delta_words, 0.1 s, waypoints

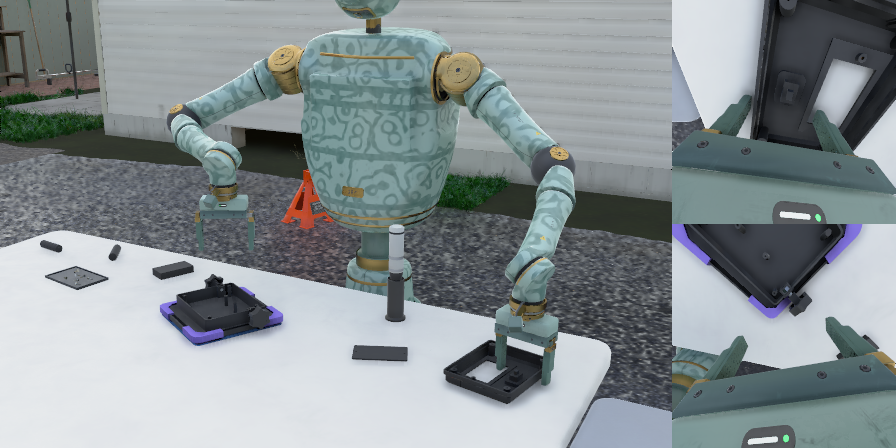R -272 605 1822, 0 100 1, -100 0 0, 110. L 361 728 1394, 0 100 0, -76 0 65, 86. Base. Camera 742, 0 29 96, 100 1 0

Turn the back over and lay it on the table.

R right 0 tipaway 0 L right 0 close 36 B500500500
